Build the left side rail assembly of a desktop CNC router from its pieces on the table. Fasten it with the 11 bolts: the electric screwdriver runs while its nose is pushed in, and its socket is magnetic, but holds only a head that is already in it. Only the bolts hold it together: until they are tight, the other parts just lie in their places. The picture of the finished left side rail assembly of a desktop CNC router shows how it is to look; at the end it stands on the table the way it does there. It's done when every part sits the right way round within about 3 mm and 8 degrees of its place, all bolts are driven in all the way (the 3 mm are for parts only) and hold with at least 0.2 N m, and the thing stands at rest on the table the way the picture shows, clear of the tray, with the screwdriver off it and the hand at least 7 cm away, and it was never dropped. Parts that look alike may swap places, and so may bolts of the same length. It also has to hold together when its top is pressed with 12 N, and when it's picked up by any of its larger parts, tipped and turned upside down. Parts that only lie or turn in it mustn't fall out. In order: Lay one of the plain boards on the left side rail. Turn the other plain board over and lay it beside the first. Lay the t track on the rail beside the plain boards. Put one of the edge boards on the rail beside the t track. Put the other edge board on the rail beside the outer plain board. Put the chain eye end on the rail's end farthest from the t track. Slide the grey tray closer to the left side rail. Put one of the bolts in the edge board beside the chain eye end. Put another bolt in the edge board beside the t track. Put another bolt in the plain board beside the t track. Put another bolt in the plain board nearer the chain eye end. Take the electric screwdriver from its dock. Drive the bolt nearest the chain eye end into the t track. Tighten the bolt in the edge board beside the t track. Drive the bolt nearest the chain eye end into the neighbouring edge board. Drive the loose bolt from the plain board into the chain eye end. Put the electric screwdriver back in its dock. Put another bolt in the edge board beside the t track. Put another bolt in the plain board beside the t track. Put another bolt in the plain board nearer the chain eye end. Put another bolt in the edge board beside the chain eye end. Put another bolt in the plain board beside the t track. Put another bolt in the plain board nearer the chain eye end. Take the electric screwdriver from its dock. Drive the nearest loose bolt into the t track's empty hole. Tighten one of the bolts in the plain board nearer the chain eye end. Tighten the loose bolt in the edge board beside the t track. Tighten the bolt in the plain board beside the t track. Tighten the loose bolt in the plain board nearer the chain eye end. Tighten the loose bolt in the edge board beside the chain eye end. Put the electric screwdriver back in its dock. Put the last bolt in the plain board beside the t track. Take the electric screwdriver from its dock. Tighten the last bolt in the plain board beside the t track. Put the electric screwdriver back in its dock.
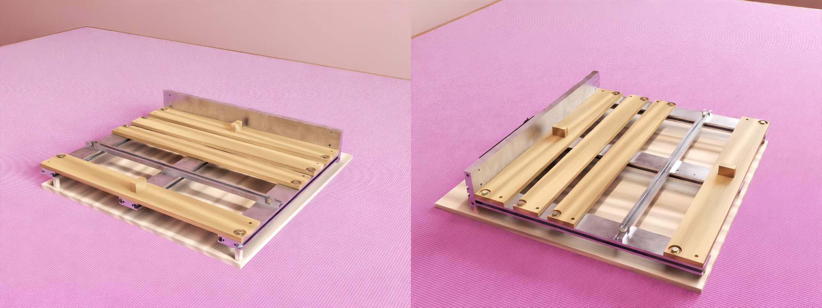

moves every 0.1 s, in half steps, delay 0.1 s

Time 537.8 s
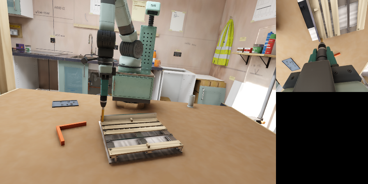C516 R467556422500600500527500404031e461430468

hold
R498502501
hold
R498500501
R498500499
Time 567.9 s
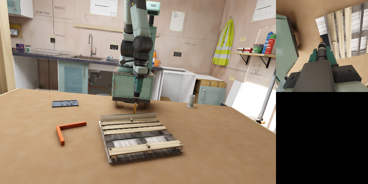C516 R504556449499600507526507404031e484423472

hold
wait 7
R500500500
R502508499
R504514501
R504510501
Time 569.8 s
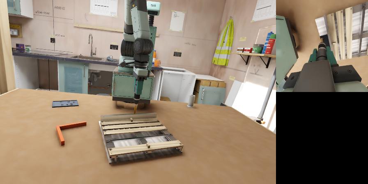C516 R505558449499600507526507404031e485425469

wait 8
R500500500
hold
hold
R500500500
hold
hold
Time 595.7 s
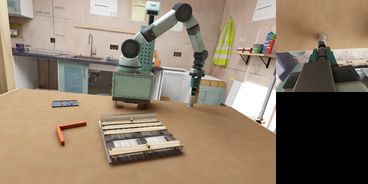C516 R610562535501600499402500482031e558445511

hold
R500500500
R500502500
hold
R500500500
R500502500
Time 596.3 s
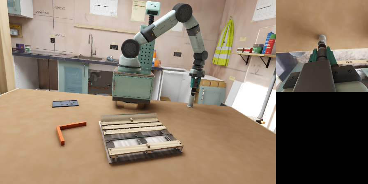C516 R610562535501600499402500482031e559445511

hold
hold
hold
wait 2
Re491490547
hold
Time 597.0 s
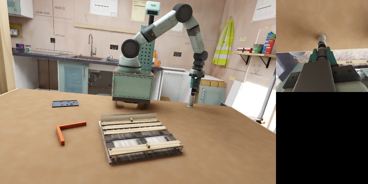C516 R610563535501600499402500482031e559445511

R501498502
R499502498
hold
R500500500
R500500500
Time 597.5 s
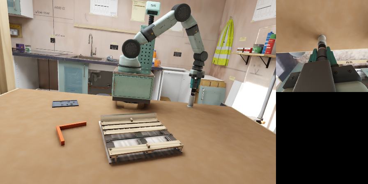C516 R610563535501600499402500482031e558444517

R500502500
hold
R500500500
R500500500
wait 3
Re498498515
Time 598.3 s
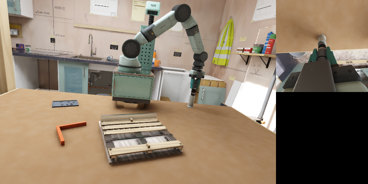C516 R610564535501600499402500482031e558445517

hold
R500500500
hold
R500502500
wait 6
R500502500500500500523
hold
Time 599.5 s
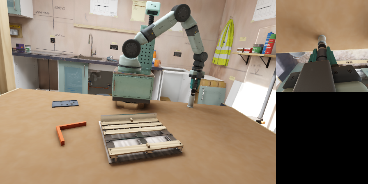C516 R610564535501600499402500482031e558445519

hold
hold
hold
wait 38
Re504504484
Re506506471
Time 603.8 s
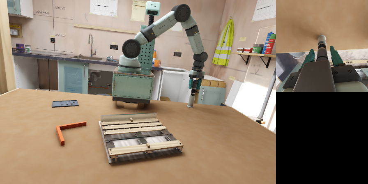C516 R610565535501600499402500482054e558445519

R499502498e508508464
R499492498e501502470
R499474498
R500450500
R498428501
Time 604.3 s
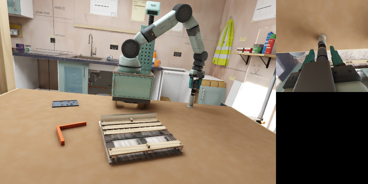C516 R610562535501600499402501482054e558445512

R494420495498498501500
R487422477498494501500
R475442451496488499500
R462478424494482500500
R455502407494478500460e462476457
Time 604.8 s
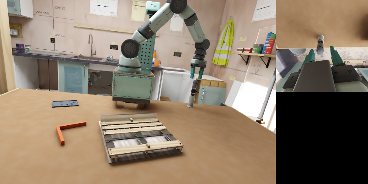C516 R607543530501600497403501477054e547434508

R454510399493478498460
R455510401491478497460
R452508400491476497461
R454508403493476498500
R453514401493476498500
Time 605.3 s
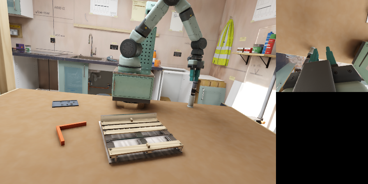C516 R595545504505599491410500457021e536428499

R454514403493476496500
R455514401493476496500
R454512399493476496500
R453512401493478496500
R449512401494478494500
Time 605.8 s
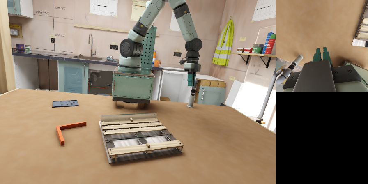C516 R583549477511599486422500438011e528425489

R447512401494476494500
R445512410494476494500
R438512414494476494500
R430512415494474494500
R427512424494472494500
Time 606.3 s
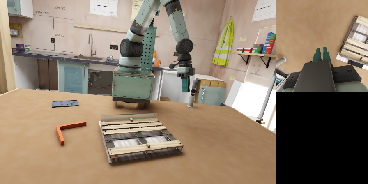C516 R568552452520597485437500422011e517425477

R421512434494474494500
R416512438496474493500
R412514445496474493500
R409514450495474491500
R404514459495474491500e356538461
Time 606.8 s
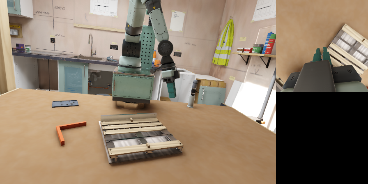C516 R546556434530595487459500409011e493429462

R400514466497474490500e342548475
R398514473498474492500
R395514472498474492500
R398514473498474492500
R394514474499476490500
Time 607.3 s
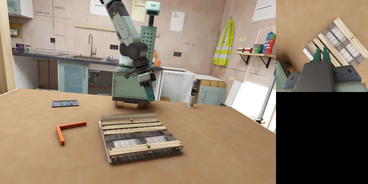C516 R520559425540592493483500401011e451444457

R392514477499474490500
R389514480500474492500e384604559
R391514485500474492500
R398514496501472491500
R399514504501470491500
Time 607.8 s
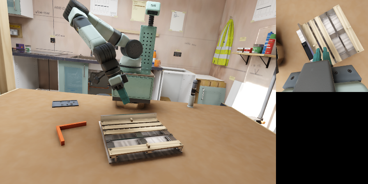C516 R491563419548588503506500400011e415471470

R402516513501470491500
R399516525503468491500
R399512539503468491500e472546544
R401512551503468491500
R407516564503468491500
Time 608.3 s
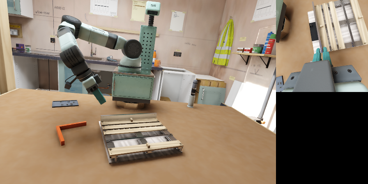C516 R463566425553582520534500406011e404487483

R418518573506468492500
R425516582506470494500
R429516589506470494500e488512550
R433514594506472494500
R434514598506472494500
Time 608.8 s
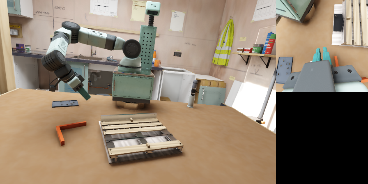C516 R441570445552577538559500419011e400492496

R433514596506470494500
R434514591507470496500e496506541
R435516589509472495500
R435522593509472495500
R437526588507472496500
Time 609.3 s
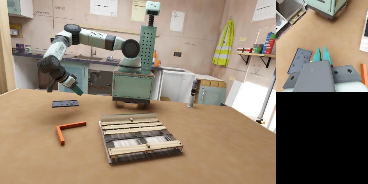C516 R423574470544571555578500437011e398494509

R439530586508474498500e499512532
R444534578508476498500
R452542567508480498500
R465548544506484498500
R480548525502490499500e498532501
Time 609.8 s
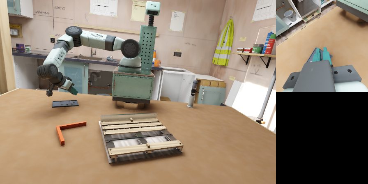C516 R408583492534565569590500456011e397497517

R493540511
R499528502
hold
hold
hold
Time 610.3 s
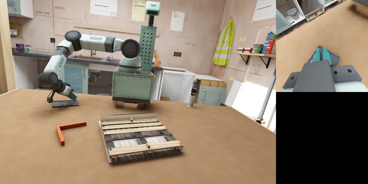C516 R405592496531564571592500460011e397503517

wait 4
R500502500
R501508498
R503516497
R503518497
R500516500
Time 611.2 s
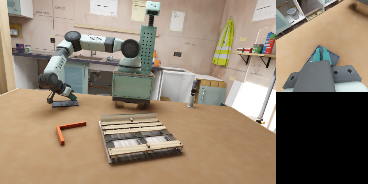C516 R405593495531564571592500460011e397504516

R498510501
hold
hold
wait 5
R500502500
hold
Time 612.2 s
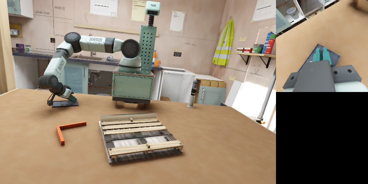C516 R405596495531564570592500460011e397505515

hold
hold
hold
hold
R500502500
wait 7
Re508412412
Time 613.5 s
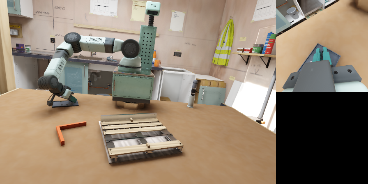C516 R405596495531564571592500460011e397506515

hold
R496498499499500502500
hold
R500500500
R500502500
hold
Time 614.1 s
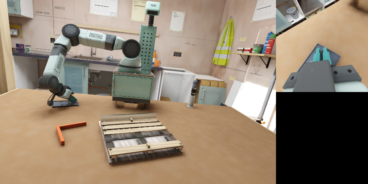C516 R405596495530564570592500460011e398495504

hold
hold
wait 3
Re507474462
hold
hold
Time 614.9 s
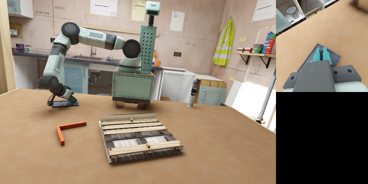C516 R405596495530564571592500460011e399493501

hold
hold
hold
R500502500
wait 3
Re506488477
hold
R500502500500500500489
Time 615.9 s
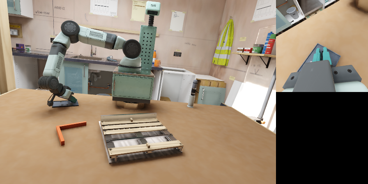C516 R405597495530564570592500460011e400491497

hold
hold
hold
hold
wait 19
R500494500
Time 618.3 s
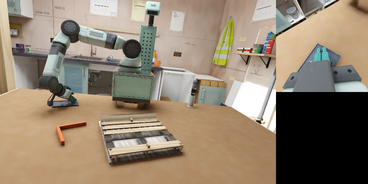C516 R405597495531564570592500460006e400490496

R502478499
R503454497
R506430492498500501500
R516418485496502501500
R534416473493506504500e522422516
